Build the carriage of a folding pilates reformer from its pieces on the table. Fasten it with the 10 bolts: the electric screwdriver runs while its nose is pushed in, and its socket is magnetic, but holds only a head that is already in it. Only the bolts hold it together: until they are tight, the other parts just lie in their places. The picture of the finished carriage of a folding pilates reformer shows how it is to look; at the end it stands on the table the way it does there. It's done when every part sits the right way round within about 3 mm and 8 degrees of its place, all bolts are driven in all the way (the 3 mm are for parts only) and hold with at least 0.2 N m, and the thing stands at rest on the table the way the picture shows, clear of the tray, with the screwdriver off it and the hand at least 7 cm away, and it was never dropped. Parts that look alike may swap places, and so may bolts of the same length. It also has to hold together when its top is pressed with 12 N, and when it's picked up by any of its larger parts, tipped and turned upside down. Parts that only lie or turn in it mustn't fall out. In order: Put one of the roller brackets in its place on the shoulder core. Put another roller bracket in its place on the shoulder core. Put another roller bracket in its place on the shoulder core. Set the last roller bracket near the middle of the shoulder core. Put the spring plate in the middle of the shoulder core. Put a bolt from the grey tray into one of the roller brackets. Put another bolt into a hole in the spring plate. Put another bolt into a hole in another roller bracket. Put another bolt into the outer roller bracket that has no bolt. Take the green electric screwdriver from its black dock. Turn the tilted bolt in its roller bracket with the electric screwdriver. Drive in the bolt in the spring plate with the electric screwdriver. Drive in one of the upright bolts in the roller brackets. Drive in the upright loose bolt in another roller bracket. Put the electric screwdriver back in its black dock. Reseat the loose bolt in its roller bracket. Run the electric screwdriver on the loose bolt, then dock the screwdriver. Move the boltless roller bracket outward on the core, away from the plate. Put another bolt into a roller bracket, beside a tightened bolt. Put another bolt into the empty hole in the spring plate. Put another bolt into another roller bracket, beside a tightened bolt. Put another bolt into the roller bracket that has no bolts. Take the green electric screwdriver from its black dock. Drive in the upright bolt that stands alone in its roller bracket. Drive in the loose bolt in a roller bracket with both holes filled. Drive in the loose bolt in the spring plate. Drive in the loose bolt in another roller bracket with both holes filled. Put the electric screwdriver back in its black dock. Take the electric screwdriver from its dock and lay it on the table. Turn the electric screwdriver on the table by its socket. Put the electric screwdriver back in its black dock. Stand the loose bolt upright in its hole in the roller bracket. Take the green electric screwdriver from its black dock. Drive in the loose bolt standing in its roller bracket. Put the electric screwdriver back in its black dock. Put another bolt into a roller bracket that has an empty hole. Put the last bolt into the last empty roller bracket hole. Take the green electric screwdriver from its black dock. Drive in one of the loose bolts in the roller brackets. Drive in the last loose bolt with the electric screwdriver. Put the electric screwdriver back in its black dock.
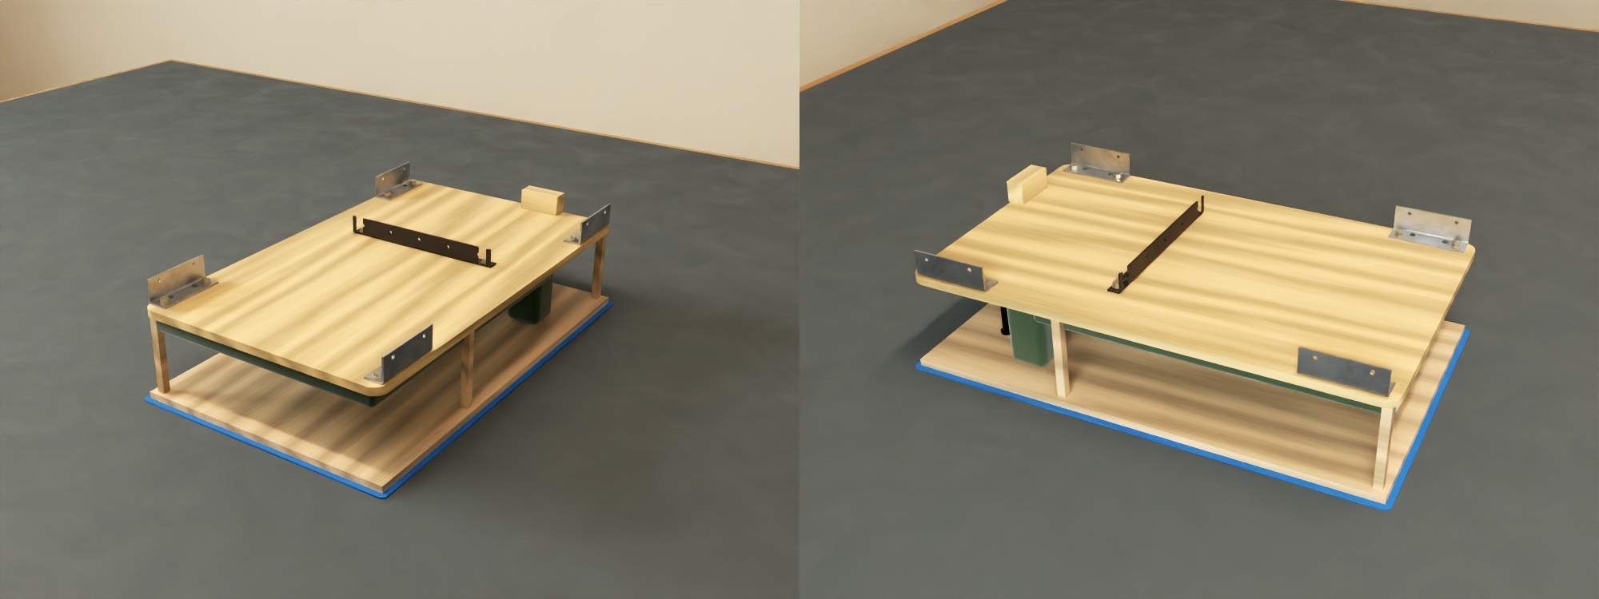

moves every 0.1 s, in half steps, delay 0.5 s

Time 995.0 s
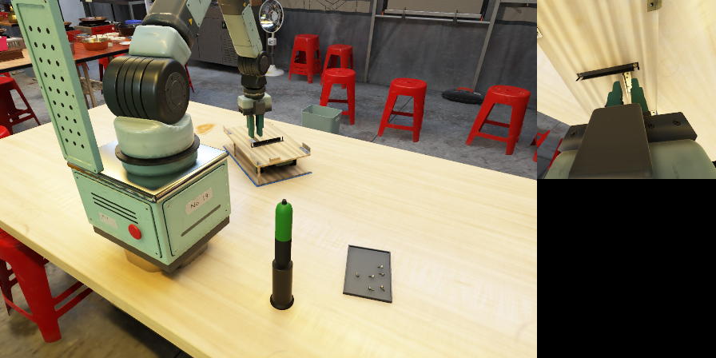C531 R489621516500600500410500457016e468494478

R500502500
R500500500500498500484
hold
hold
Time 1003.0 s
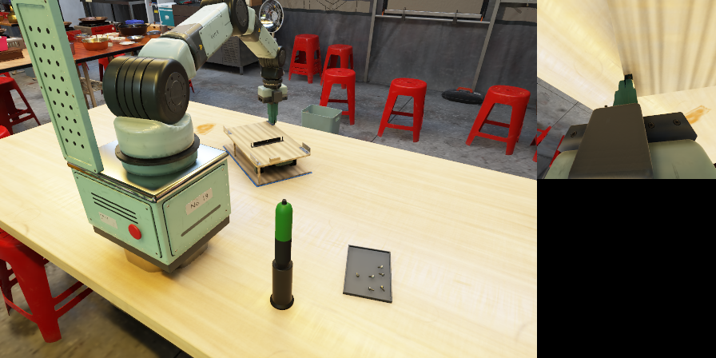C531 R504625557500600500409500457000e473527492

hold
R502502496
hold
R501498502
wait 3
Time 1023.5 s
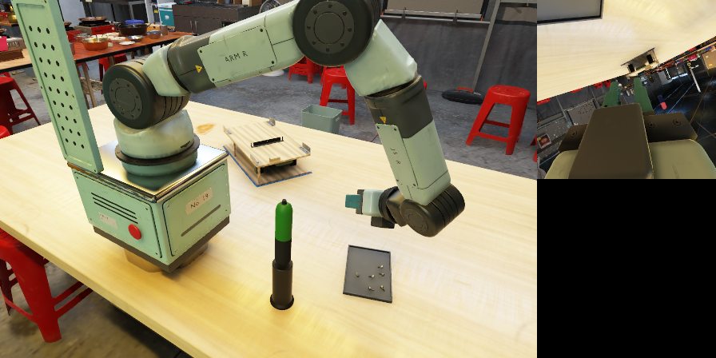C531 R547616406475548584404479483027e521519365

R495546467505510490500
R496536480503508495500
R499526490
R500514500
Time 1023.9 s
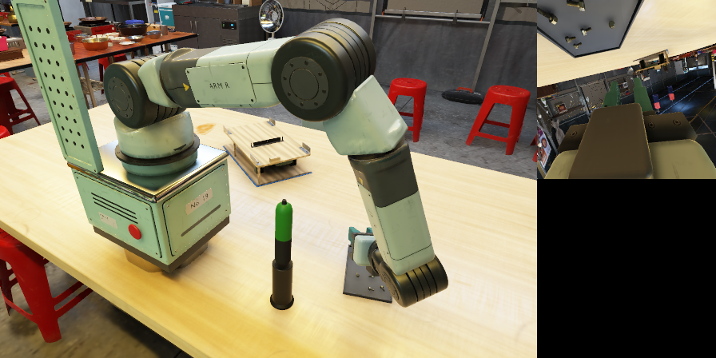C531 R547625390497539592400494499027e514532349

R500506500
hold
hold
hold
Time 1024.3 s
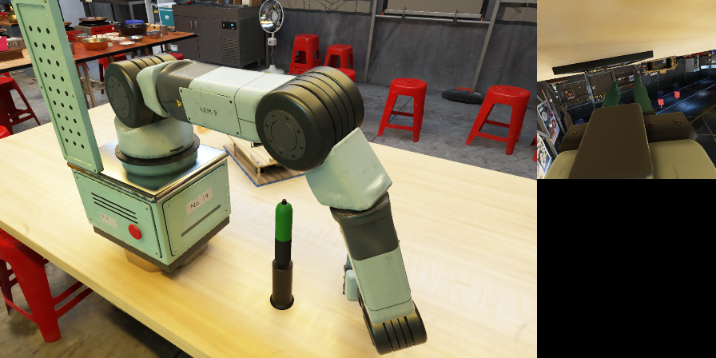C531 R546634384505535594400500506027e511541344

hold
hold
hold
hold
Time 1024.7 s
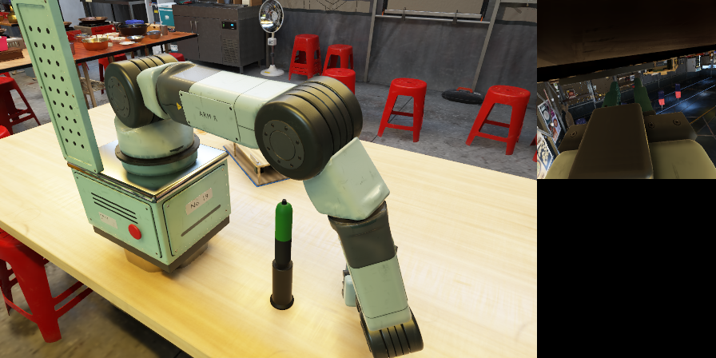C531 R547635384505535594400500506027e512541344

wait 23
R500500500500500500484
R500504500
R500508500
R500512497
R500514497
R500514497
R500512497
R502508499
R500506500
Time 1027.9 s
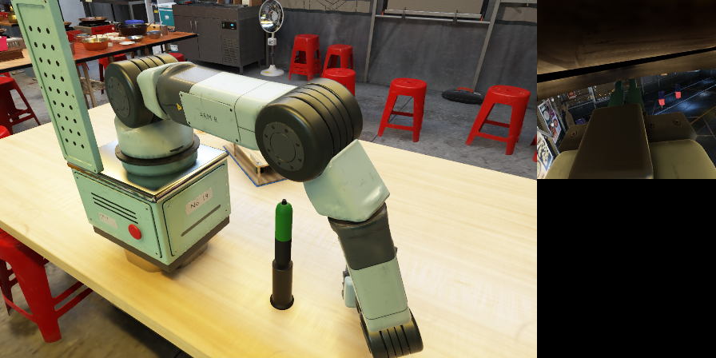C531 R547636384505535594400500506011e512543344

hold
hold
R500500500500500500489
hold
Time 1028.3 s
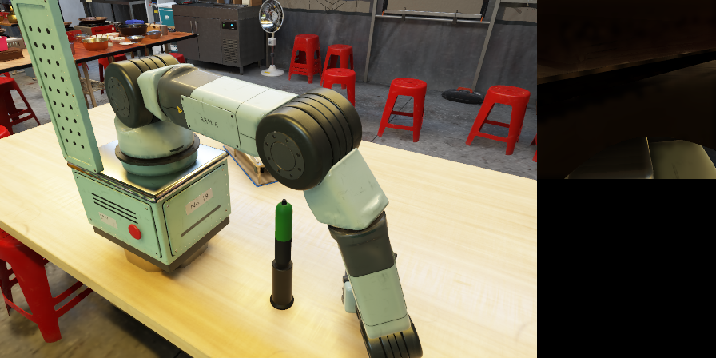C531 R547639383505535594400500506011e512545344

hold
hold
hold
hold
hold
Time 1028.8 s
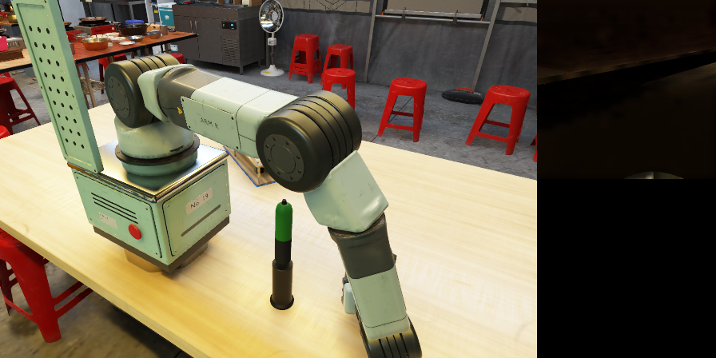C531 R547639383505535594400500506008e512545344

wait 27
R500494500
R500488500
R498480501498498501500
R500474506497496500500
R499460514494492500500
R497450527492488499500
R497444540487482498500
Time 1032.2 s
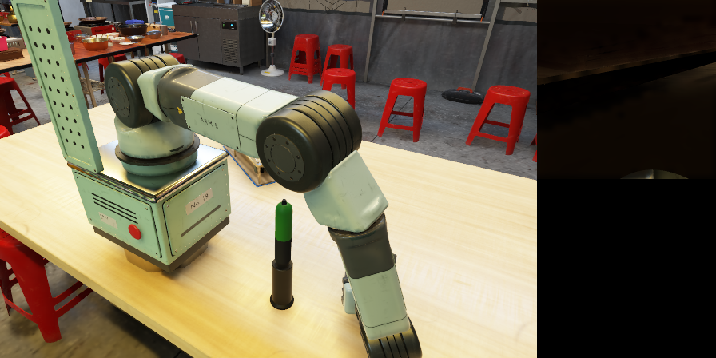C531 R547639383505535594400500506006e512544344

R497444551483476496500e515420545
R496450559480472496500
R496452565479468494500
R496460562479468494500
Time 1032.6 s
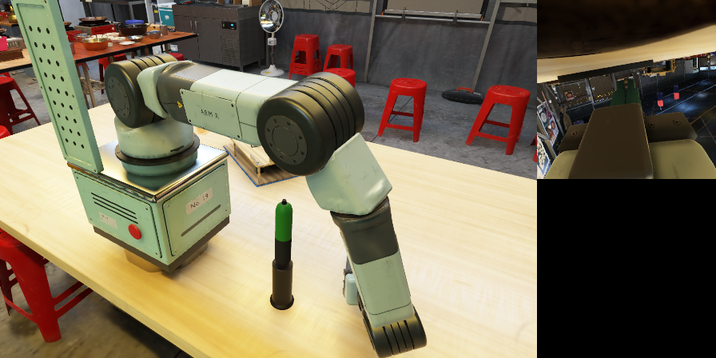C531 R546632385502538593400500502006e513535347

R497466558481468493500
R496470556481468493500
R496472559481468490500
R495474558482470489500
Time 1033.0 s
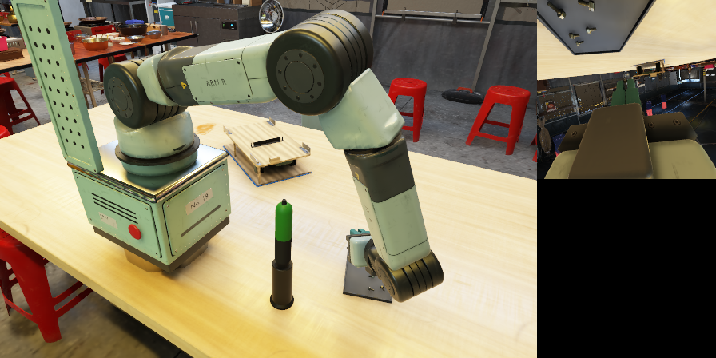C531 R546621396487549586401502484006e517518359

R495478555482470489500
R495478555482470489500
R495478558484470488500
R496480556485470486500
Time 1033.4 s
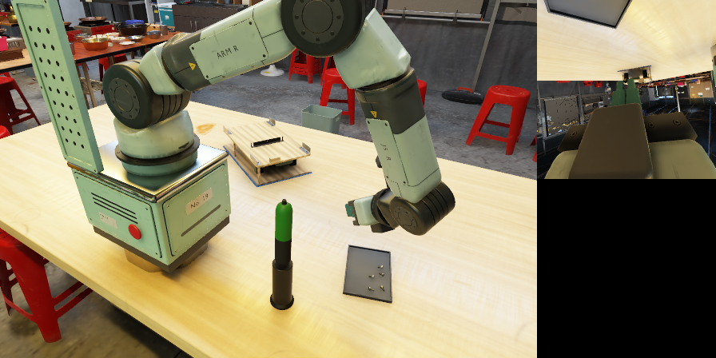C531 R545614409472562573408503462006e520507374

R496482554485470486500
R497484551485470486500
R495486552487468485500
R494490553488470484500
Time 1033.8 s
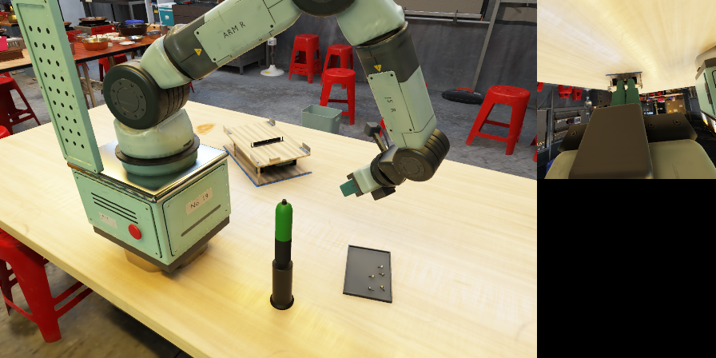C531 R543609420463573558419505442006e519498388

R493494556488470484500
R493496556488470484500
R492498558491470484500
R493500556493470482500
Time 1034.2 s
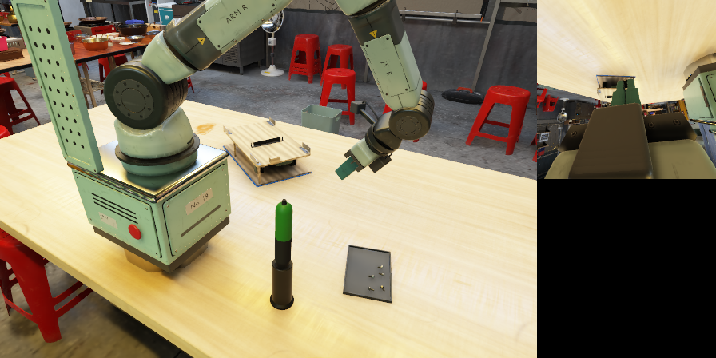C531 R542606431460582541434505425006e517492402

R493502559493468482500
R492502558493470482500
R492502558494470481500
R489502560494470481500
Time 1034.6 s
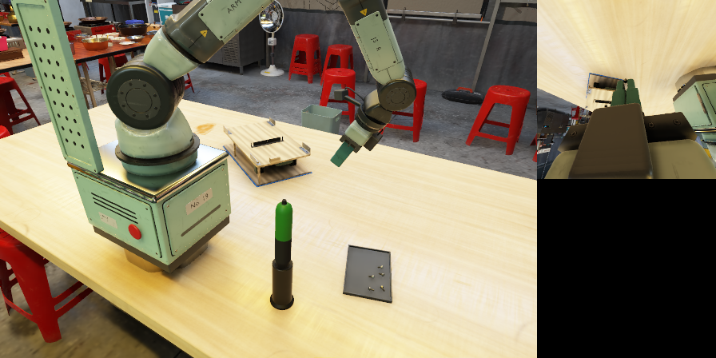C531 R541604443463589525453505412006e514488414

R487502564496468480500
R486504563497468481500
R486508563497468481500
R484512567499468480500
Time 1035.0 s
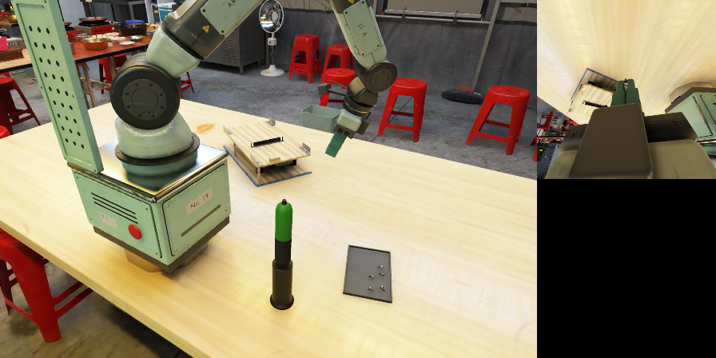C531 R539605455470595513474505404006e510486425

R483516565500468479500
R481522564500468479500
R478526567501468480500
R476532564501470483500
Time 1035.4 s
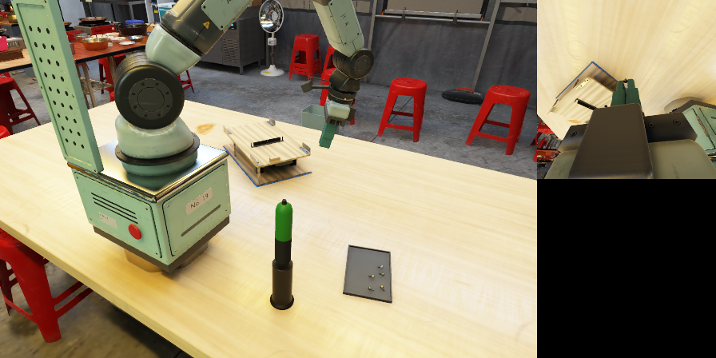C531 R536605468482598505497505400006e505485435

R478536557501472483500
R480540547501478486500
R484538533502484490500
R490534519503490495500
